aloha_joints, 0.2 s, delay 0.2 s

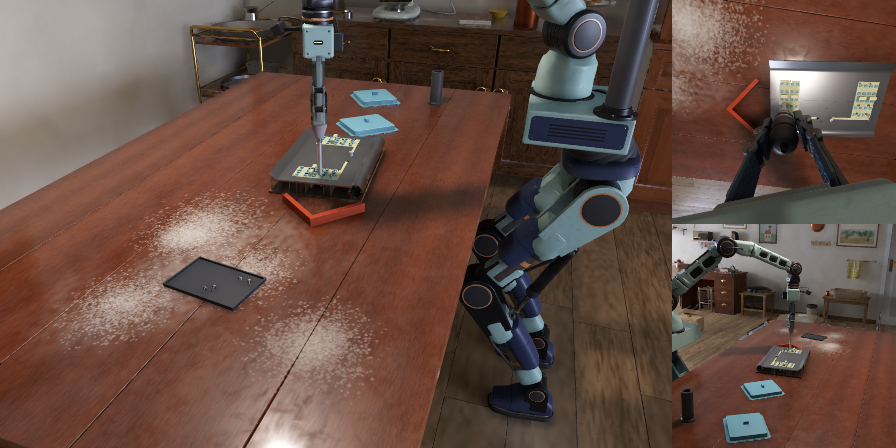R joints -31 43 8 69 -5 68 17, 521 360 185, 0 1 -100, 38 -92 -1, 36. Torso joints 304. Base. Camera 100 1425 554, 29 -82 -49, -94 -34 0
[-0.546, 0.749, 0.142, 1.200, -0.093, 1.194, 0.295, 0.26, 0.304, 0.000, 0.000, 0.000]

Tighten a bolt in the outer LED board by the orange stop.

[-0.547, 0.757, 0.141, 1.202, -0.094, 1.186, 0.296, 0.00, 0.304, 0.000, 0.000, 0.000]
